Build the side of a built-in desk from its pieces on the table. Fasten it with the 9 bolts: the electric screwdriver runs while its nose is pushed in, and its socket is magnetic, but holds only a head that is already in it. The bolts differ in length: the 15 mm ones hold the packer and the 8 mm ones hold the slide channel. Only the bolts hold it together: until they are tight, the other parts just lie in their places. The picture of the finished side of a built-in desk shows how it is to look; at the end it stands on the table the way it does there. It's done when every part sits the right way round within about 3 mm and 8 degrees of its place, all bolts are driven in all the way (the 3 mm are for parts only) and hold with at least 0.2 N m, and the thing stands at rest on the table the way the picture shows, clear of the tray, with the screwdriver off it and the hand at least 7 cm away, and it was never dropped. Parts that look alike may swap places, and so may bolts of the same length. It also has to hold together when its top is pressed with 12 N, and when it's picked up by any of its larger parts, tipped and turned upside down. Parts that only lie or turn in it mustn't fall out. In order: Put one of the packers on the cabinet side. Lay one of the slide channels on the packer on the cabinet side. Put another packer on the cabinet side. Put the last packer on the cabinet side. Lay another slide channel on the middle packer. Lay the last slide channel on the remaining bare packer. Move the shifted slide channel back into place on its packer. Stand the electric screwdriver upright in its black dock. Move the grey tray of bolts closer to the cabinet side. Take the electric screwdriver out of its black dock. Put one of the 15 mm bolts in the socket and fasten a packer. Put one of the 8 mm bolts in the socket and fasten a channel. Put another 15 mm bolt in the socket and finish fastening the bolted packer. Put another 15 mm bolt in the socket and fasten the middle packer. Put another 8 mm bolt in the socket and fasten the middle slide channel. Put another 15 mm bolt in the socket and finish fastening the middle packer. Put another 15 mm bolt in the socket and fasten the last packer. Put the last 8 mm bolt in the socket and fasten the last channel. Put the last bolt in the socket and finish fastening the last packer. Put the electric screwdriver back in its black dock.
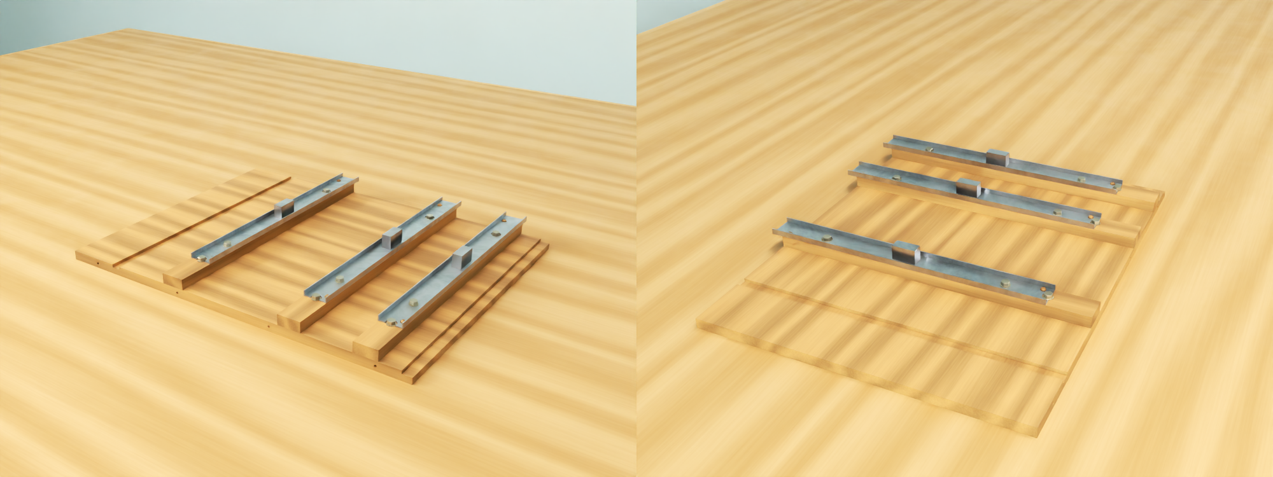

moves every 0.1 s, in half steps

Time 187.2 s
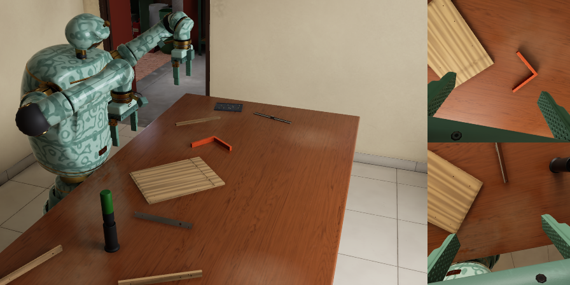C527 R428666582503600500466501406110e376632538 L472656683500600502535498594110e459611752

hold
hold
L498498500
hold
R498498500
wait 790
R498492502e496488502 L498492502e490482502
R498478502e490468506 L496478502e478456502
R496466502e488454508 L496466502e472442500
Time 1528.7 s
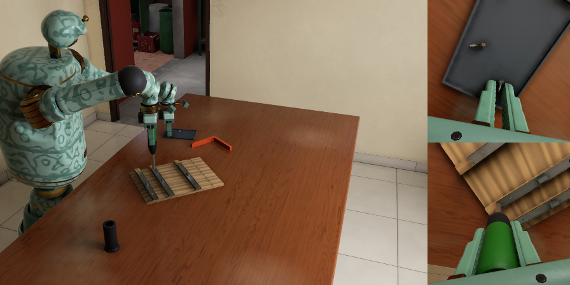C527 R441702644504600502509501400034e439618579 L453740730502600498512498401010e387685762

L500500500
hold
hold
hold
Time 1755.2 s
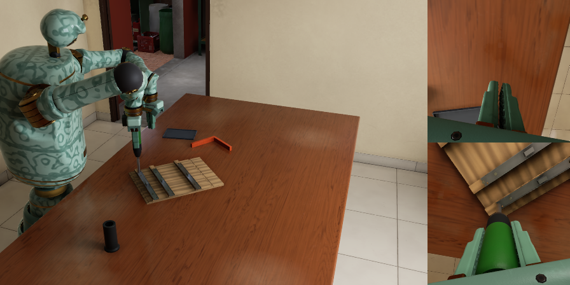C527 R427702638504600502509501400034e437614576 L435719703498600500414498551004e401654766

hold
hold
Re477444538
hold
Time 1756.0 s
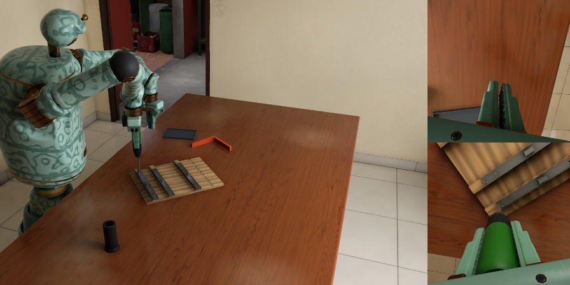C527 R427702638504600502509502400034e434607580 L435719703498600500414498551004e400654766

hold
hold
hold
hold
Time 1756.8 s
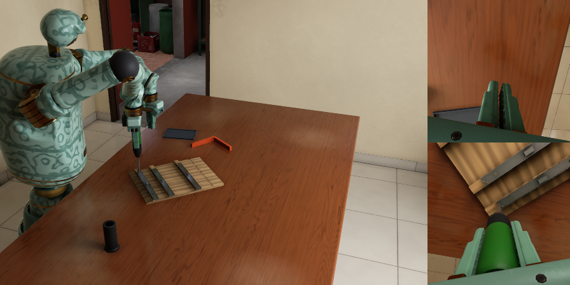C527 R427702638504600502509501400034e434607580 L435719703498600500414498551004e400654766

hold
hold
hold
hold
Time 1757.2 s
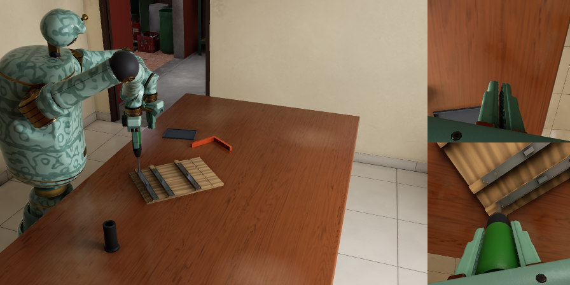C527 R427702638504600502509501400034e434607580 L435719703498600500414498551004e400654766

hold
hold
hold
hold
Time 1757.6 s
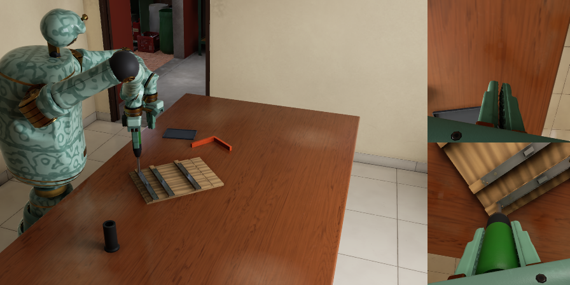C527 R427702638504600502509501400034e434607580 L435719703498600500414498551004e400654766

hold
hold
hold
hold
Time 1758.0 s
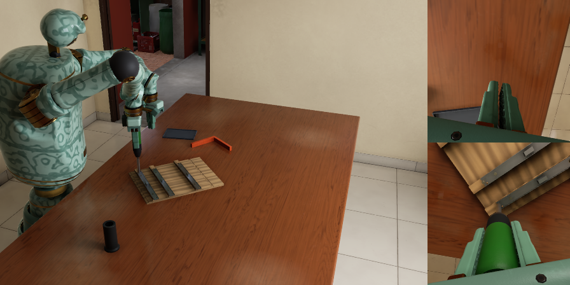C527 R427702638504600502509501400034e434607580 L435719703498600500414498551004e400654766

hold
hold
hold
hold
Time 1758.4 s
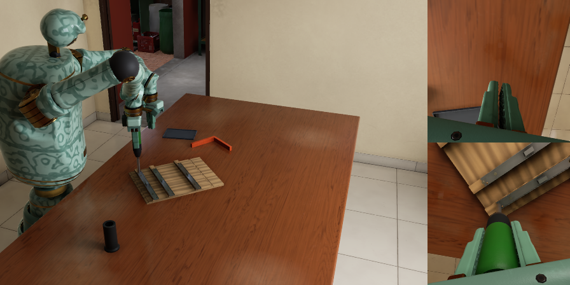C527 R427702638504600502509501400034e434607580 L435719703498600500414498551004e400654766

hold
hold
hold
hold
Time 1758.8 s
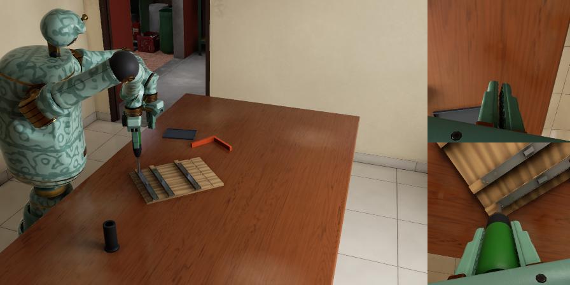C527 R427702638504600502509501400034e434607580 L435719703498600500414498551004e400654766

hold
hold
R500500500
R500496498
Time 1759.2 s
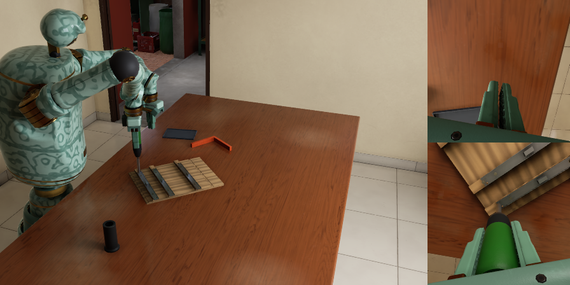C527 R427702638504600502509501400034e434606580 L435719703498600500414498551004e400654766

R502498494504500502500
R504500490510500504500
R506502484514500506500
R508502480516500508500
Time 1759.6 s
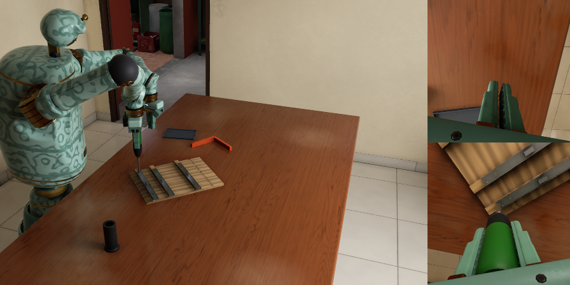C527 R428702636502600508509508401034e434609573 L435719703498600500414498551004e400654766

R510504478518500508500
R510504476520500510500
R512506474522500510500
R512508474520500510500
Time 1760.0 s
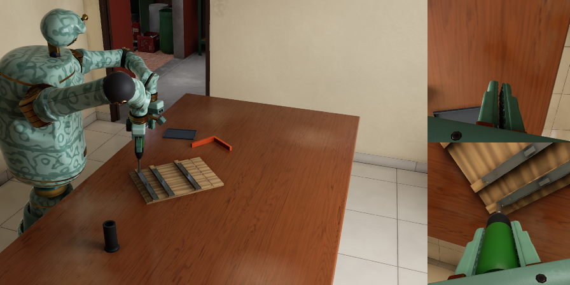C527 R431702631494597524508524403034e433617556 L435719703498600500414498551004e400654766

R510508478518500510500
R508508480516502508500
R506506484514502506500
R504500488508500504500
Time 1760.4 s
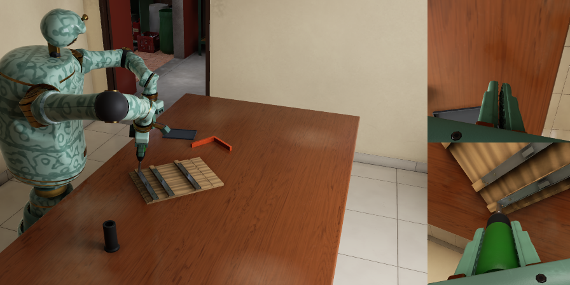C527 R433703627488593536505537407034e429625543 L435719703498600500414498551004e400654766

R500482500498500500500
R494458512490500494500
R488440524482500490500
R486432528474500488500
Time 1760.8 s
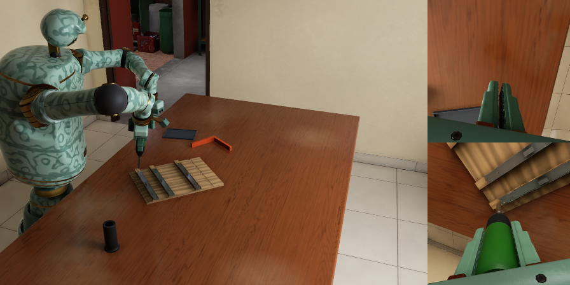C527 R432696628491595531506531405033e429618548 L435719703498600500414498551004e400654766

R484426532470500486500
R482424532472500484500
R484432530476500486500
R488444524480500490500
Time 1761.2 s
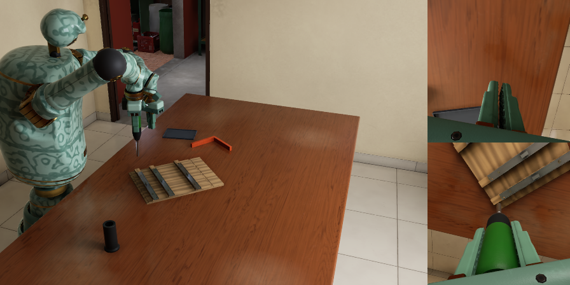C527 R429681635501599510508510401033e426598565 L435719703498600500414498551004e401654766

R492458518484500494500
R494470512490500496500
R496484506
R498492500498500498500
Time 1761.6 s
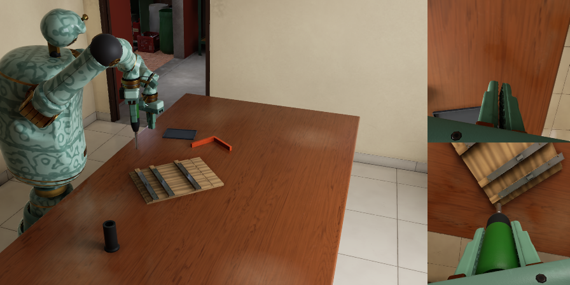C527 R427675638505600502508502400034e423592572 L435719703498600500414498551004e401654766

hold
hold
hold
hold
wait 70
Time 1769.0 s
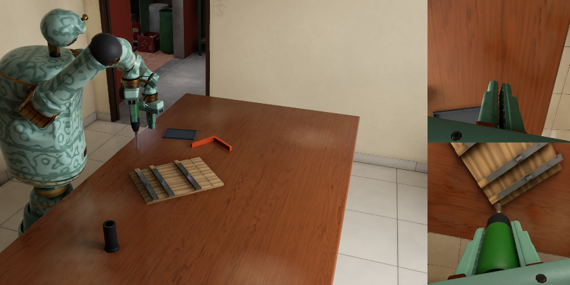C527 R427675638505600502508501400034e423592573 L435719703498600500414498551004e400654766

L498490500
L498476500
L500462500
L500452500
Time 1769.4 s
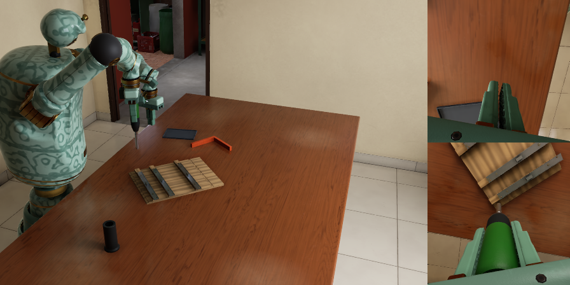C527 R427675638505600502508501400034e423592573 L435713703498600500414498551004e401652767

L498450498
L498458498
L498472500
hold
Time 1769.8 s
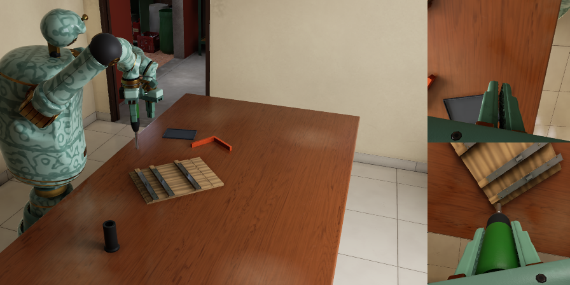C527 R427675638505600502508501400034e423592573 L435705703498600500414498551004e401646767

hold
hold
hold
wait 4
B499498493
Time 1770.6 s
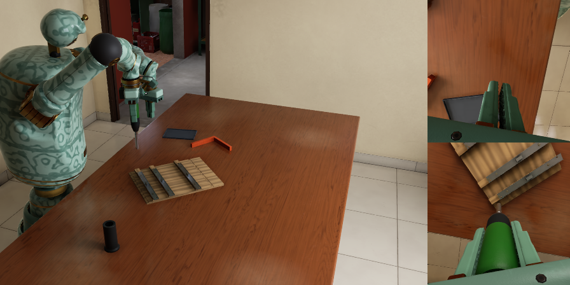C527 R427675638505600502508501400034e423592573 L435705703498600500414498551004e401646767

B498494479
B496488462
B495484447
R498498496 B494482439
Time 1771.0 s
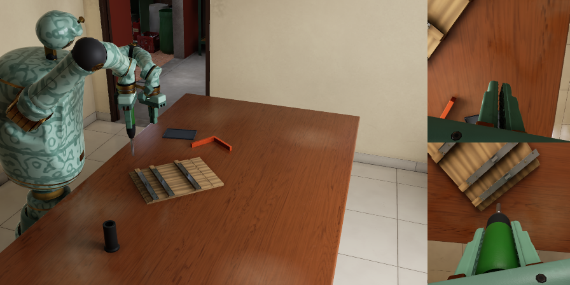C527 R425675621505600501496501400034e414592560 L440705684498600500421498561004e412646755

B494482439
B494483446
B496487458
B498493475
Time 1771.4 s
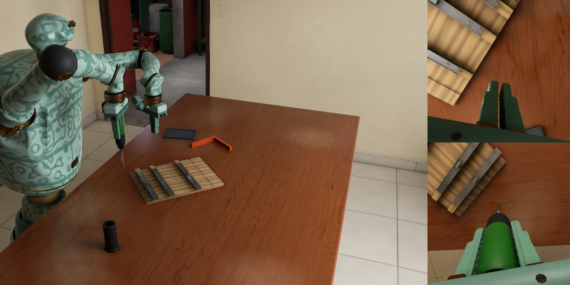C527 R419675602506600500481502402034e398592542 L443705662498600501431498572004e427646735

hold
hold
hold
hold
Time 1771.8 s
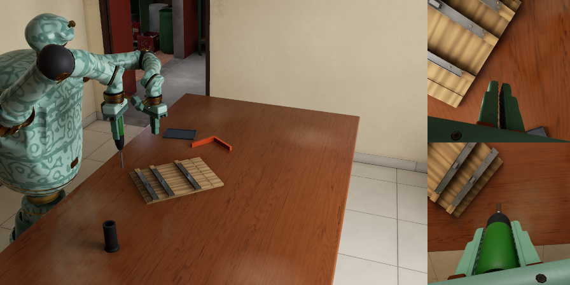C527 R419675601506600500481501402034e397592540 L444705662498600501431498573004e429646733

hold
hold
hold
hold
hold
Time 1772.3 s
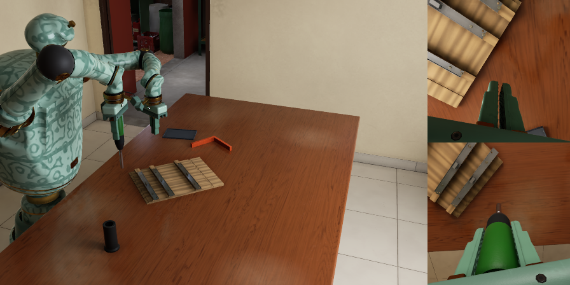C527 R419675602506600500481501402034e397592540 L444705662498600501431498573004e429646733

hold
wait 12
R498496488
R500496472500496500500
R501496450500494500500
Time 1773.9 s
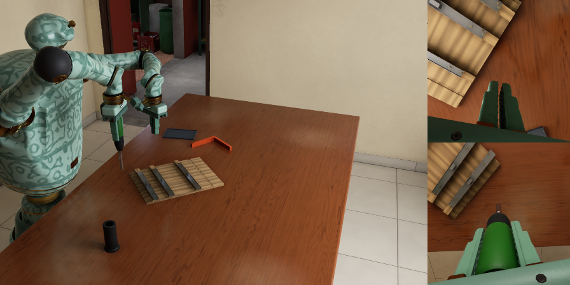C527 R419675597506600500483501402034e396592537 L444705662498600501431498573004e429646733

R501496430500492500500
R501494416500492500500
R499494408500490500500
R499494404498490500500
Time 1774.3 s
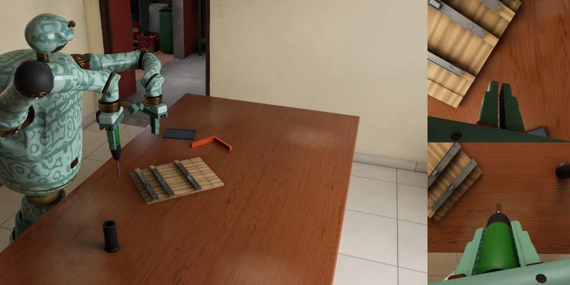C527 R419674579506600502489502401034e388597522 L444705662498600501431498573004e429646733

R501496400498490500500
R503496400498490500500
R501496400498488500500
R501494400498488500500
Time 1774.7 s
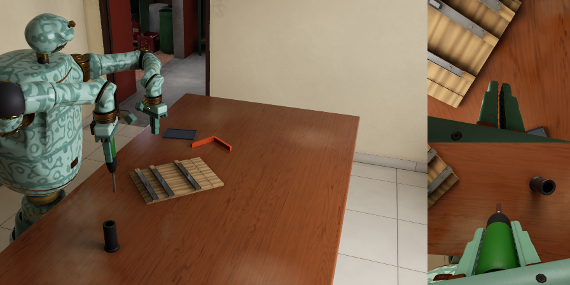C527 R420674560506600502496502400034e375605506 L444705662498600501431498573004e429646733

R501494400498490500500e443556443
R501494404498490500500
R501496408500490500500
R501498420500492500500
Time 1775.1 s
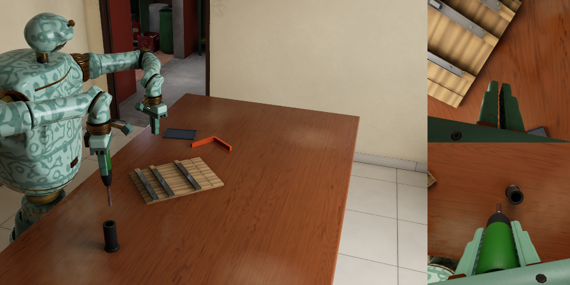C527 R420674538505600503505502400034e363616496 L444705662498600501431498573004e429646733

R503500432498494500500
R503504450498494500500
R500508468
R500506484
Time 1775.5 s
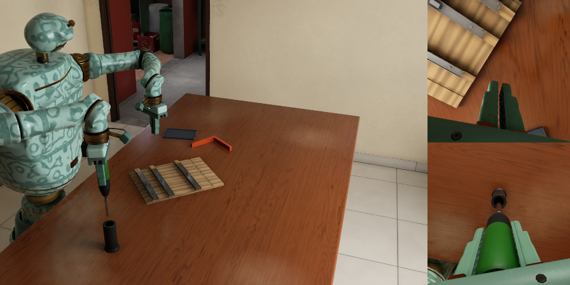C527 R420675528505600502508502400034e358621493 L444705662498600501431498573004e429646733

hold
hold
R498496502
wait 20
R498498500
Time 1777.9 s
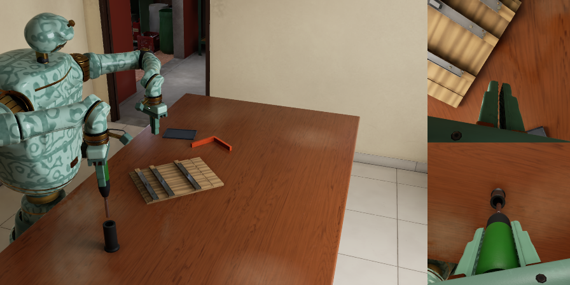C527 R420676528505600502508502400034e358621493 L444705662498600501431498573004e429646733

R500510502
R500526502
R500538502
R498546502
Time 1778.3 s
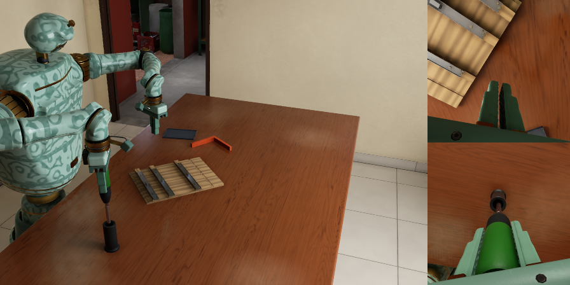C527 R421682528505600502508502400034e359623492 L444705662498600501431498573004e429646733

R498544502
R498538502
R500532502
R500530502
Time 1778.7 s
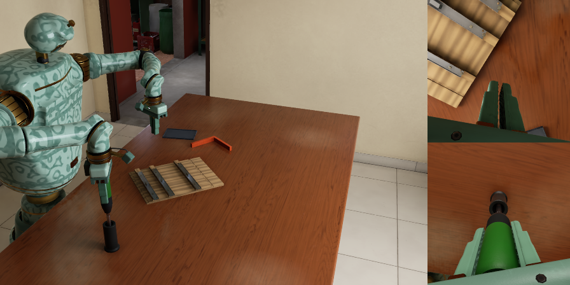C527 R421691529505600502508502400034e360627492 L444705662498600501431498573004e429646733

R500530502e506520498
R498528502
R498526502
R498522502
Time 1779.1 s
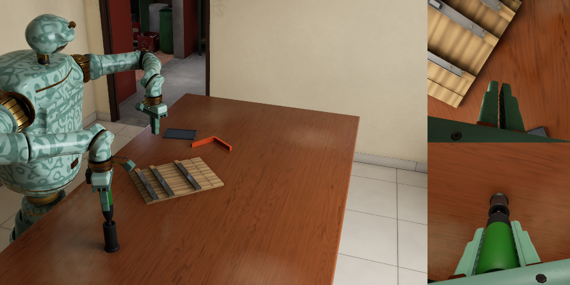C527 R421698529505600502508502400034e361630492 L444705662498600501431498573004e429646733

R498520502
R500518500
R500516500
R498514500
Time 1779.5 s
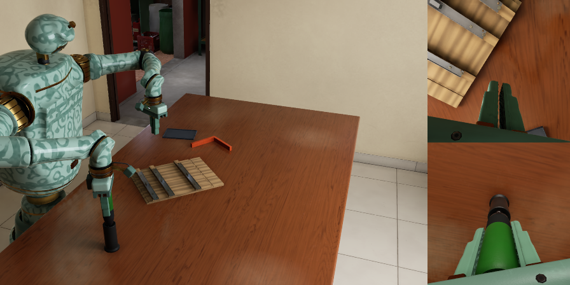C527 R421702529505600502508502400034e362632491 L444705662498600501431498573004e429646733

R498510502
R500508500
R500506500
hold
R500502502
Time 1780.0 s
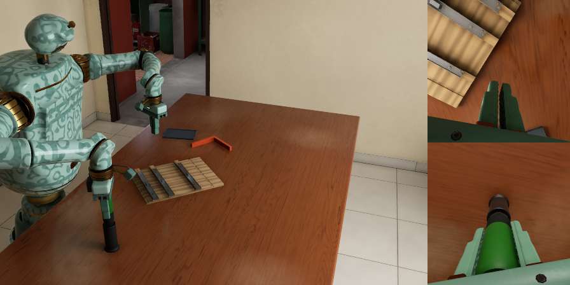C527 R421704529505600502508501400034e362633492 L444705662498600501431498573004e429646733

hold
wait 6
R500504502500500500522
hold
hold
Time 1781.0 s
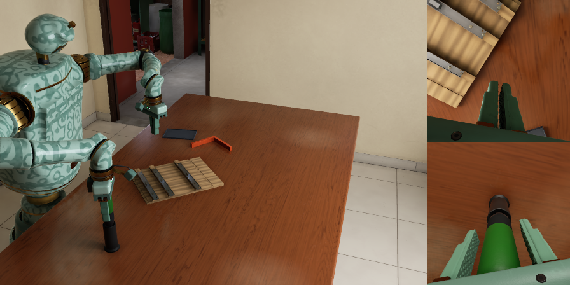C527 R421705529505600501508501400056e363633492 L444705662498600501431498573004e429646733

hold
R498496500
R500492500
R500482500
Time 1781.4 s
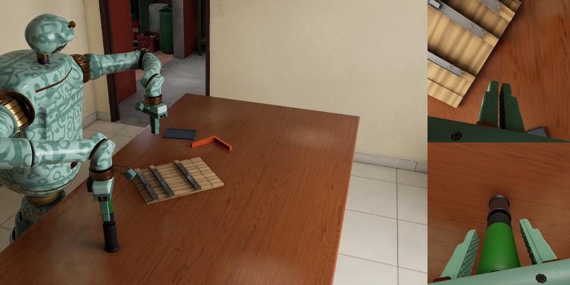C527 R421704529505600502508501400056e362633492 L444705662498600501431498573004e429646733

R498466500
R498450500
R500436500
R500428500
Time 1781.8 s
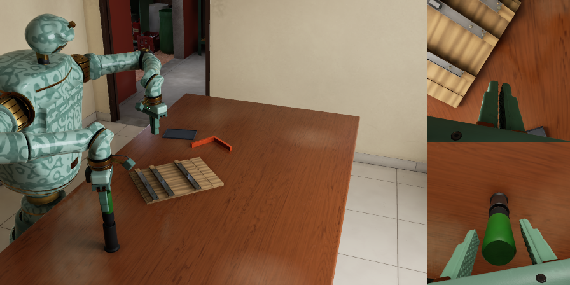C527 R421694529505600502508501400056e360630492 L444705662498600501431498573004e429646733

R498430500
R498440500
R498454500
R500470500
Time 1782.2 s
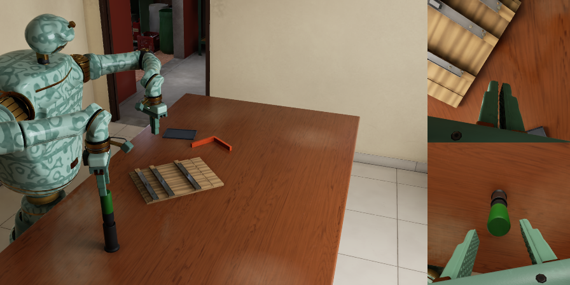C527 R420681529505600502508501400056e359626492 L444705662498600501431498573004e429646733

R500486500
hold
hold
hold
